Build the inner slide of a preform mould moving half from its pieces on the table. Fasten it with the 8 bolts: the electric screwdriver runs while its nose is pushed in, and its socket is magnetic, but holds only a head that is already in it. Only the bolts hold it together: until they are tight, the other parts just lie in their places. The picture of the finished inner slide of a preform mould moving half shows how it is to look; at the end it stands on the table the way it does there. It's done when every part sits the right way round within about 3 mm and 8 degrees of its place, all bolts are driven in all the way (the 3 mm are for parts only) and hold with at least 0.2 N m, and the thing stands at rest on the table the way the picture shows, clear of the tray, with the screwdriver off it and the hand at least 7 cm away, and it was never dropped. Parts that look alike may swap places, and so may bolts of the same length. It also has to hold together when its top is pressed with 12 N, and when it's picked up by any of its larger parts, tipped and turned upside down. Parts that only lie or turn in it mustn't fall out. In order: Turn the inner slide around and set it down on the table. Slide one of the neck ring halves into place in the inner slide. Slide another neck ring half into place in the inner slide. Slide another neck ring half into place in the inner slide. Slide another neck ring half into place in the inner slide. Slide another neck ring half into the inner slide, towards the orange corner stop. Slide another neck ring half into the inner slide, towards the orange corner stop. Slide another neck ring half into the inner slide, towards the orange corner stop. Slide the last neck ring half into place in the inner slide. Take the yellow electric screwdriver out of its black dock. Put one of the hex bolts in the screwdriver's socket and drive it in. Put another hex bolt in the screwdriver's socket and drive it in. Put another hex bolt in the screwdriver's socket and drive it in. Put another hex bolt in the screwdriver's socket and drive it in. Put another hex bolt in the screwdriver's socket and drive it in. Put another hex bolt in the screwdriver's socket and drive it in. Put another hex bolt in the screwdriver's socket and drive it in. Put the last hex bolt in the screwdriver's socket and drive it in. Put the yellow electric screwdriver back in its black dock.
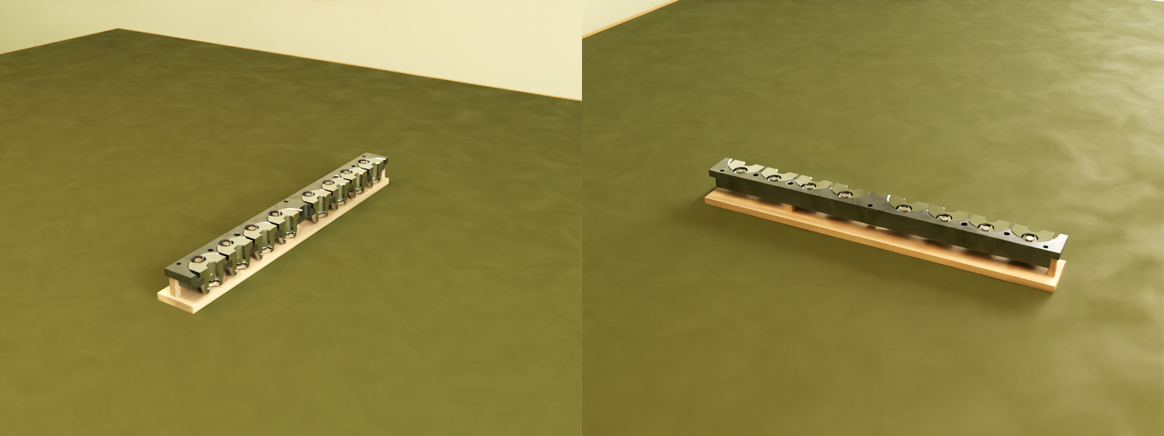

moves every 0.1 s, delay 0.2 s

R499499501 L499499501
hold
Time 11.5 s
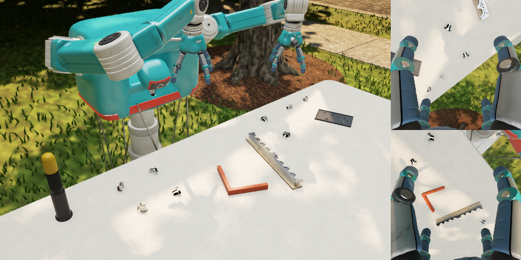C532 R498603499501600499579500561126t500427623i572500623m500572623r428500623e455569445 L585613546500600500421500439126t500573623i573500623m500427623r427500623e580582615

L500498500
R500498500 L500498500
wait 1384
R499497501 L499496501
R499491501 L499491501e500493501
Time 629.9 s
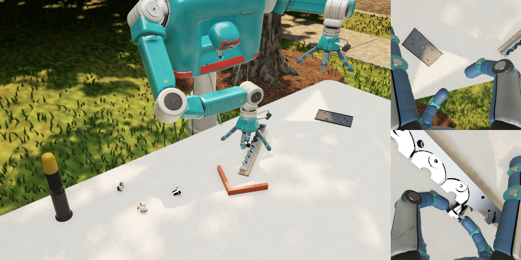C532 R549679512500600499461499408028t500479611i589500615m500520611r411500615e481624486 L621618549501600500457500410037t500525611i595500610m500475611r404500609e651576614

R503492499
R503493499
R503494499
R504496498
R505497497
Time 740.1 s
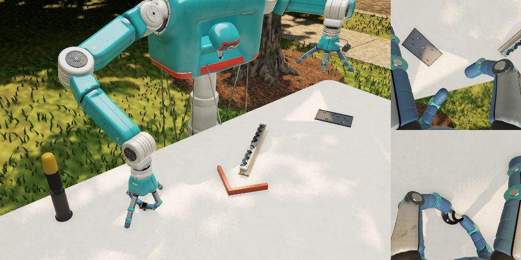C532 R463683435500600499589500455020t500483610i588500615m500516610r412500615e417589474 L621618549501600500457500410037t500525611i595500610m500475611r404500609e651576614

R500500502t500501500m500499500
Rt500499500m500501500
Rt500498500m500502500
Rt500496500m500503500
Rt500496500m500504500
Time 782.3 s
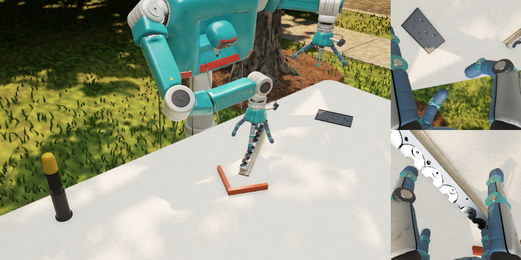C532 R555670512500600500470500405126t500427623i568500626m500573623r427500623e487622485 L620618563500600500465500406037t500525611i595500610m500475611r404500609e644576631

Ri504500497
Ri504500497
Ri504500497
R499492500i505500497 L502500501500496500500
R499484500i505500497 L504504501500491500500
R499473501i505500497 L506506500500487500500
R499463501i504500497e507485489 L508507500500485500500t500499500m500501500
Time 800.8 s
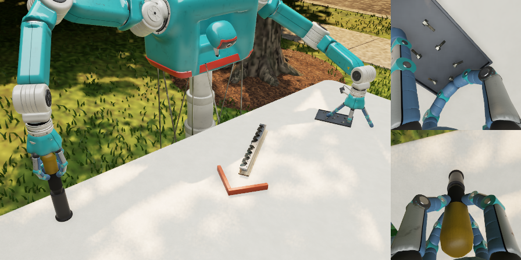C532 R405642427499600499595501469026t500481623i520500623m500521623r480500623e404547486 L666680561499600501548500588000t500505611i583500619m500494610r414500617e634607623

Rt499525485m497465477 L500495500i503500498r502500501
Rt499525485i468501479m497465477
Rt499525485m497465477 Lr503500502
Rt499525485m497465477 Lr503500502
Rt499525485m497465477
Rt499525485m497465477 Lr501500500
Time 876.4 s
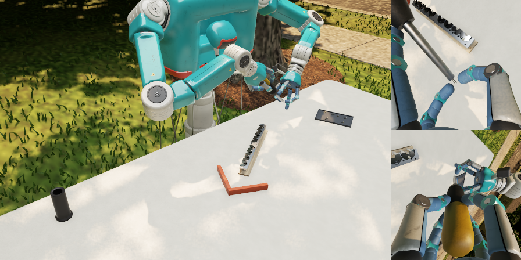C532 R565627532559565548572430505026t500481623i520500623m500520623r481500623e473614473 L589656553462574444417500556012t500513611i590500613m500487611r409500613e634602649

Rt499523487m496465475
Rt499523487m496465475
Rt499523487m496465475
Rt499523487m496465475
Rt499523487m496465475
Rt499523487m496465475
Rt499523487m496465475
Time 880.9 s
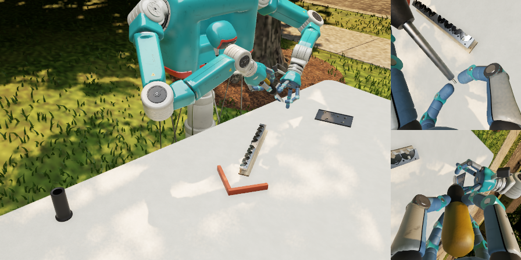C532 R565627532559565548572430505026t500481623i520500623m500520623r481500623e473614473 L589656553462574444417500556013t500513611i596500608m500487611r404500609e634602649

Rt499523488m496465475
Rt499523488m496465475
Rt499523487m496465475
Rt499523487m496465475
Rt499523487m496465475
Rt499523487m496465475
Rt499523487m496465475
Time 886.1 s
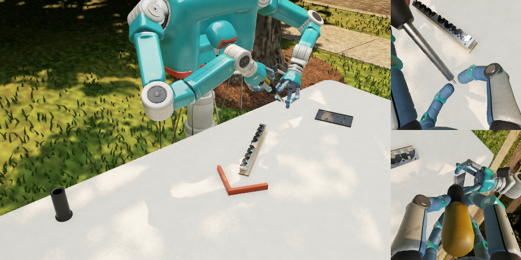C532 R564627532559564548572430505026t500481623i520500623m500520623r481500623e473614473 L589656553462574444417500556013t500513611i596500608m500487611r404500609e634602649

R493493499t499523487m496465475 L517491507
R493493499498499501500t499523487m496465475 L519491508
R495493499496498504500t499523487m496465475 L518492507501499500500
R498493499494497506500t499523487m496465475 L518494507504495502500
R500494499493496507500t499523487m496465475 L521497506510487507500
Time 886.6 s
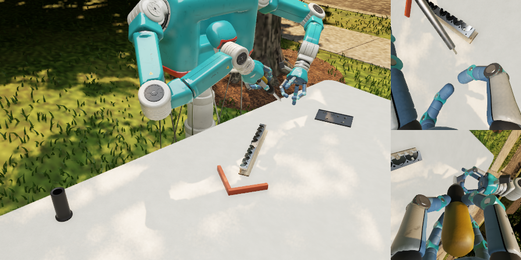C532 R561624531557568547573433508026t500481623i520500623m500520623r481500623e473611471 L598652557462574444417499555013t500513611i596500608m500487611r404500609e636593654

R502494499491495508500t499523487m496465475 L523500506515479511500
R505495499489494511500t499523487m496465475 L522503505518474512500
R507496498488493513500t499523487m496465475 L519504505520471512500
R509497498488493513500t499523487m496465475 L518506505520469512500
R509497499489493513500t499523487m495465476 L517506505520467511500e503498493
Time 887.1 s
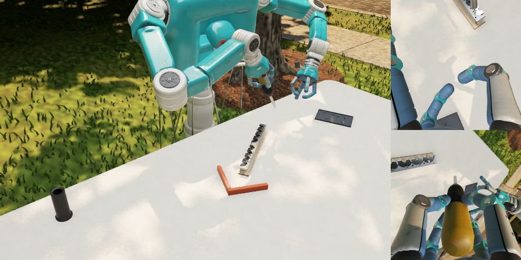C532 R563623530539584538582450527026t500481623i520500623m500520623r481500623e487599469 L609654560468582453405472515013t500513611i596500608m500487611r404500609e637590654

R508498499489493513500t499523487m495465476 L517506504519466511500
R508498499490492513500t499523487m495465476 L517506503518465510500
R508499499490492514500t499523487m495465476 L517507503518464508500
R508500499491492514500t499523487m495465476 L517507503517464507500
R508501500491493513500t499523487m495465476 L518507504516463506500
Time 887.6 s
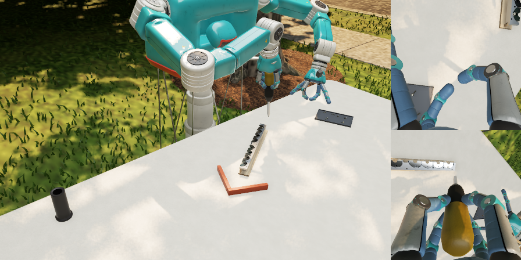C532 R567624529511597523586479546026t500481623i520500623m500520623r481500623e505587474 L619658562477591466425461446013t500513611i596500608m500487611r404500609e638591649

R507502500492493512500t499523487m495465476 L518507504516462505500
R506503500494494510500t499523487m495465476 L518506504515462504500
R504503499496496507500t499523487m495465476 L518506503514462503500
R502503500497498503500t499523487m495465476 L518506503513461502500
R501503501498499502500t499523487m495465476 L517506504512461500500
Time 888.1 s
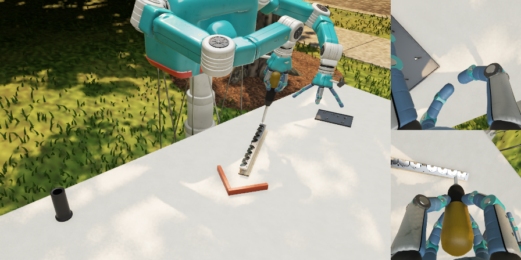C532 R571627528488599510582504557026t500481623i520500623m500520623r481500623e517582483 L630663563487597481484479403013t500513611i596500608m500487611r404500609e639594644

R501503500t499523487m495465476 L517506505511461499500
R500503500t499523487m495465476 L517508504510462498500
R499505500t499523487m495465476 L516513504509464497500
R498505500t499523487m495465476 L513517503508469497500
R499502501t499523487m495465476 L508518503505481497500
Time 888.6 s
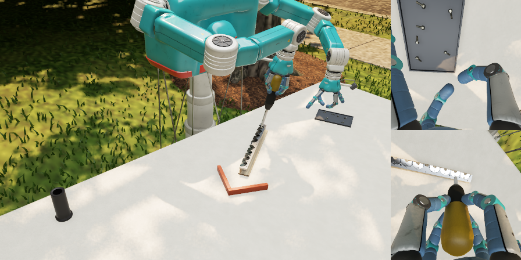C532 R571630528487599508581506558026t500481623i520500623m500520623r481500623e518583484 L640669565497600495552498415013t500513611i596500608m500487611r404500609e638598639

R500500501t499523487m495465476 L504517501502492498500
R500500501t499523487m495465476 L501513501
Rt499523487m495465476 L500507500500499500500
Rt499523487m495465476
Rt499523487m495465476
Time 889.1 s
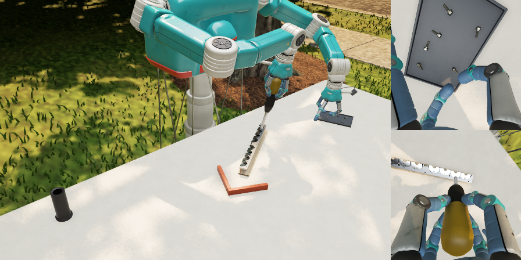C532 R571632528487599508581506558026t500481623i520500623m500520623r481500623e518584484 L643677566500600500567500426013t500513611i596500608m500487611r404500609e637602635

Rt499523487m495465476
Rt499523487m495465476
Rt499523487m495465476
Rt499523487m495465476
Rt499523487m495465476
Rt499523487m495465476
Rt499523487m495465476
Rt499523487m495465476
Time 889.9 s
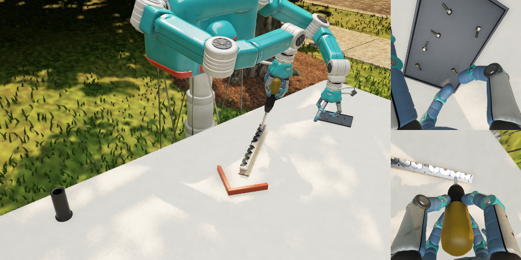C532 R571632528487599508581506558026t500481623i520500623m500520623r481500623e518584484 L642677566500600500567500426013t500513611i596500608m500487611r404500609e636603635

Rt499523487m495465476
Rt499523487m495465476
Rt499523487m495465476
Rt499523487m495465476
Rt499523487m495465476
Rt499523487m495465476
Rt499523487m495465476
Rt499523487m495465476
R499499500t499523487m495465476
R498501500t499523487m495465476
R498502500t499523487m495465476
R499501501t499523487m495465476
R499500501t499523487m495465476
R499500501t499523487m495465476
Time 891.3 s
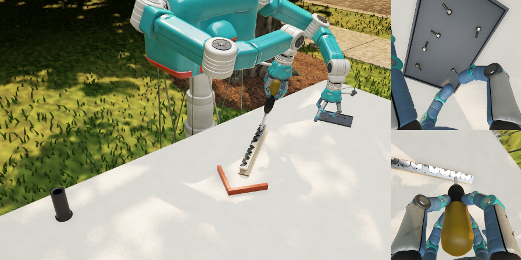C532 R571634528487599508581506558026t500481623i520500623m500520623r481500623e517585484 L642677566500600500567500426013t500513611i596500608m500487611r404500609e637602635

R499500501t499523487m495465476
Rt499523487m495465476
R500499500t499523487m495465476
R501499500t499523487m495465476
R501500500t499523487i470499481m495465476
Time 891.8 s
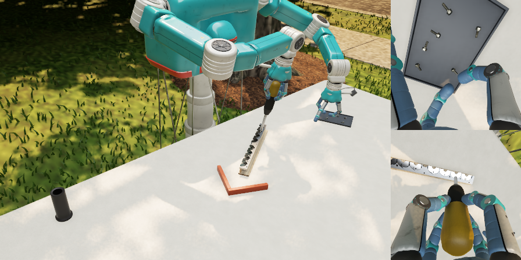C532 R571635528487599508581506558026t500481623i520500623m500520623r481500623e517585484 L642677566500600500567500426013t500513611i596500608m500487611r404500609e636602635

R501499500t499523487m495465476
R501499500t499523487m495465476
R501499500t499523487m495465476
R499498501t499523487m495465476
Rt499523487m495465476
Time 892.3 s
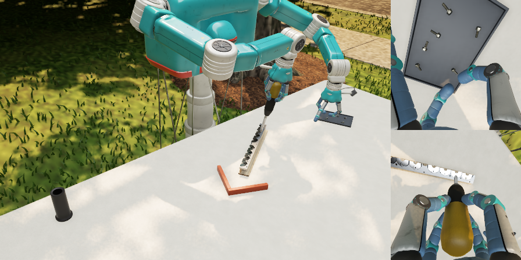C532 R572636527487599509581506558026t500481623i520500623m500520623r481500623e518586485 L642677566500600500567500426013t500513611i596500608m500487611r404500609e636602635

Rt499523487m495465476
Rt499523487m495465476
Rt499523487m495465476
Rt499523487m495465476
Rt499523487m495465476
Rt499523487m495465476
R500498500t499523487m495465476
R501498500t499523487m495465476
R499497501499500498500t499523487m495465476
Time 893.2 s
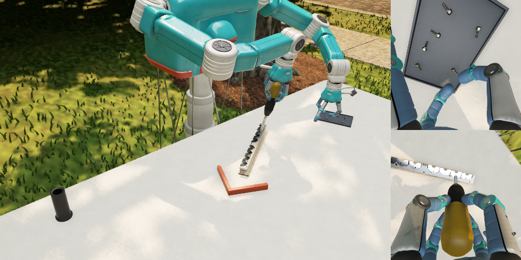C532 R571636527486599508581506558026t500481623i520500623m500520623r481500623e518586484 L642677566500600500567500426013t500513611i596500608m500487611r404500609e636603635

R495496502498500496500t499523487m495465476
R492496503497500495500t499523487m495465476r534500475
R490497505496500494500t499523487m495465476
R490497506496500493500t499523487m495465476
R490498506496500494500t499523487m495465476
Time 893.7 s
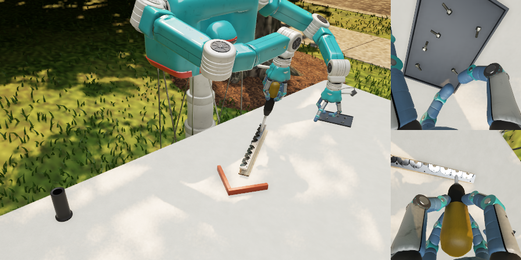C532 R570636528492600505582504558026t500481623i520500622m500520623r481500623e515586482 L642677566500600500567500426013t500513611i596500608m500487611r404500609e636602635

R492498505497500495500t499523487m495465476
R495498503498500497500t499523487m495465476
Rt499523487m495465476
R499498501t499523487m495465476
Rt499523487m495465476
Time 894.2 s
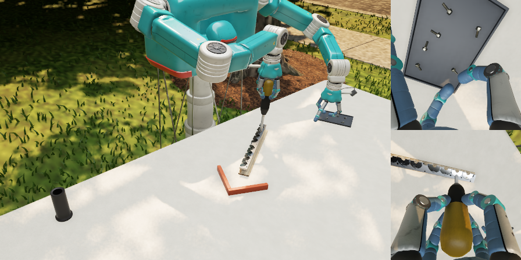C532 R566635530501600500582499558026t500481623i520500622m500520623r481500623e513586480 L642677566500600500567500426013t500513611i596500608m500487611r404500609e636602635

Rt499523487m495465476
Rt499523487m495465476
Rt499523487m495465476
Rt499523487m495465476
Rt499523487m495465476
Rt499523487m495465476
Rt499523487m495465476
Rt499523487m495465476e498512503
Rt499523487m495465476
Rt499523487m495465476
R500497500t499523487m495465476
Rt499523487m495465476
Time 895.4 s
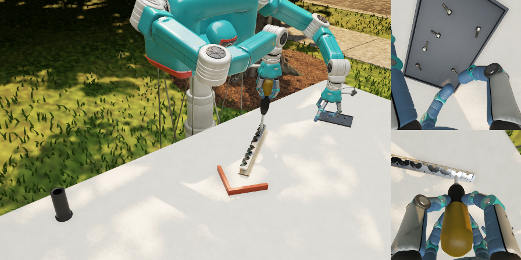C532 R566635530500600500582500557026t500481623i520500622m500520623r481500623e513589481 L642677566500600500567500426013t500513611i596500608m500487611r404500609e636602635

Rt499523486m495465476
Rt499523486m495465476
Rt499523487m495465476
Rt499523487m495465476
Rt499523487m495465476
Rt499523487m495465476
Rt499523486m495465476
Rt499523486m495465476
R499498500t499523487m495465476
Rt499523487m495465476
R499498499t499523486m495465476
R498499498t499523486m495465476
Rt499523486m495465476
R499498499t499523486m495465476
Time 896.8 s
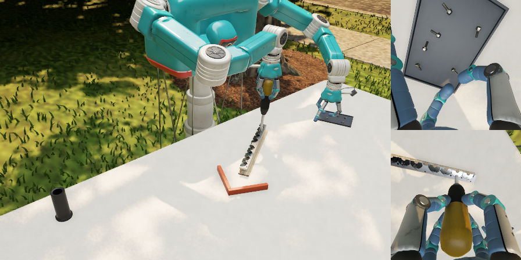C532 R566635530500600500582499558026t500481623i520500622m500520623r481500623e513589481 L642677566500600500567500426013t500513611i596500608m500487611r404500609e636602635

Rt499523486m495465476
Rt499523486m495465476
R500497502t499523486m495465476
R500497503t499523486m495465476
R500498503t499523486m495465476
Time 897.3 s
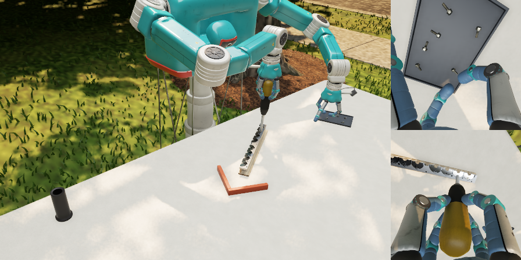C532 R566635529501600500582499557026t500481623i520500622m500520623r481500623e512589481 L642677566500600500567500426013t500513611i596500608m500487611r404500609e636602635

R500498502t499523487m495465476
Rt499523487m495465476
R500498501t499523487m495465476
Rt499523487m495465476
Rt499523487m495465476
Rt499523487m495465476e499505501
Rt499523487m495465476
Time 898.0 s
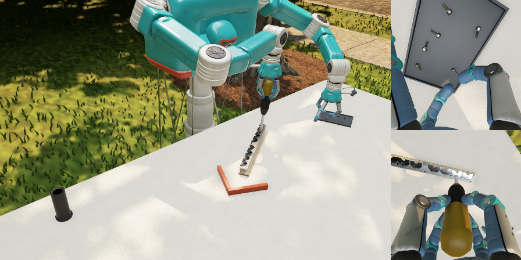C532 R566635530500600500582500558026t500481623i520500622m500520623r481500623e513589481 L642677566500600500567500426013t500513611i596500608m500487611r404500609e636602635

Rt499523487m495465476
Rt499523487m495465476
Rt499523487m495465476
Rt499523487m495465476
Rt499523487m495465476
Rt499523487m495465476
Rt499523487m495465476
Rt499523487m495465476
R499498500t499523487m495465476
Rt499523487m495465476
R499497499t499523487m495465476
R499498498t499523487m495465476
R499498498t499523487m495465476
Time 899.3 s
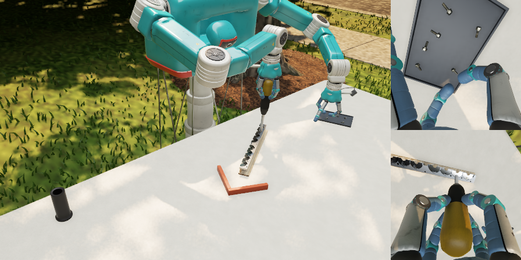C532 R566635530500600500582500558026t500481623i520500622m500520623r481500623e513590481 L642677566500600500567500426013t500513611i596500608m500487611r404500609e636602635

Rt499523487m495465476
R499498500t499523486m495465476
Rt499524486m495465476
Rt499523486m495465476
R500497502t499523486m495465476
R501498503t499523486m495465476
R501498503t499523487i471499482m495465476
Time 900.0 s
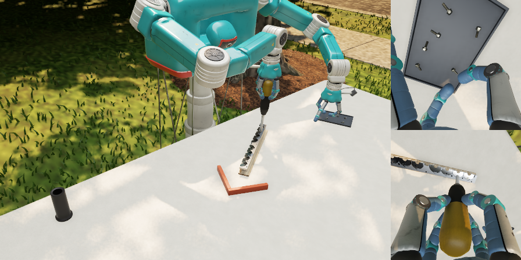C532 R566635530501600500582499557026t500481623i520500622m500520623r481500623e512590481 L642677566500600500567500426013t500513611i596500608m500487611r404500609e636602635

Rt499523487m495465476
Rt499523487m495465476
Rt499523487m495465476
Rt499523487m495465476
Rt499523487m495465476
Rt499523487m495465476
Rt499523487m495465476
Rt499523487m495465476
Rt499523487m495465476
Rt499523487m495465476
Rt499523487m495465476
Rt499523486m495465476
Rt499523486m495465476
Rt499523487m495465476
Rt499523487m495465476
Rt499523487m495465476
Rt499523486m494465476
Rt499523486m494465476
R499497500t499523487m494465476
R498498499t499523487m494465476
R498498498t499523487m494465476
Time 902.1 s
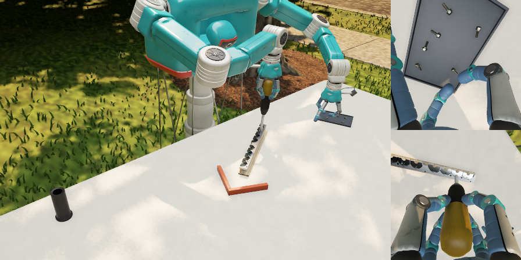C532 R566635530500600500582499558026t500481623i520500622m500520623r481500623e513590481 L642677566500600500567500426013t500513611i596500608m500487611r404500609e636602635

R499498498t499523486m494465476
R499498499t499523486m494465476
R499497499t499524486m494465476
R499498500t499523486m494465476
R500498502t499524487m494465476
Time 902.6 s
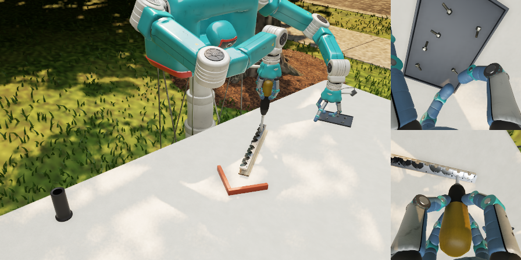C532 R565635529501600500582499558026t500481623i520500622m500520623r481500623e512590481 L642677566500600500567500426013t500513611i596500608m500487611r404500609e636602635

R501498504t499523486m494465476
R501498504t499523486m494465476
Rt499524486m494465476
R500497501t499523486m494465476
R500497501t499523487m494465476
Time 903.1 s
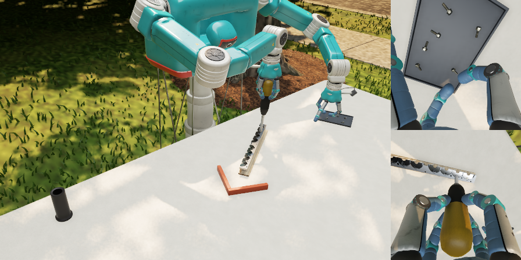C532 R566636530500600500582499557026t500481623i520500622m500520623r481500623e513590481 L642677566500600500567500426013t500513611i596500608m500487611r404500609e636602635

Rt499523487m494465476
Rt499523486m494465476
Rt499523486m494465476e499506501
Rt499523486m494465476
Rt499523487m494465476
Rt499523487m494465476
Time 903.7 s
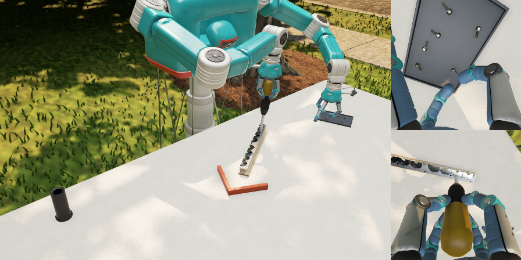C532 R566636530500600500582500558026t500481623i520500622m500520623r481500623e513592482 L642677566500600500567500426013t500513611i596500608m500487611r404500609e637603635

Rt499523487m494465476
Rt499523486m494465476
R499497501500500499500t499523486m494465476
Rt499523486m494465476
Rt499523487m494465476
Rt499523487m494465476
Rt499523487m494465476
R500498500t499523487m494465476
R500500500t499523487m494465476
R500502501t499523487m494465476
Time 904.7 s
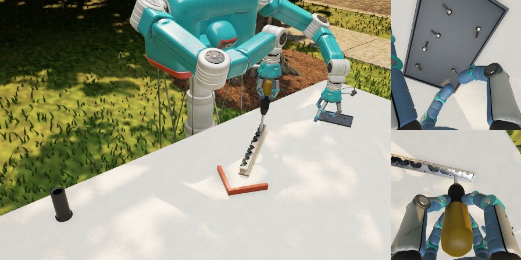C532 R566636530501600500582499558026t500481623i520500622m500521623r481500623e513592482 L642677566500600500567500426013t500513611i596500608m500487611r404500609e637603635

R499504501t499523487m494465476
Rt499523487m494465476
Rt499523487m494465476
Rt499523487m494465476
R499502501t499523487m494465476
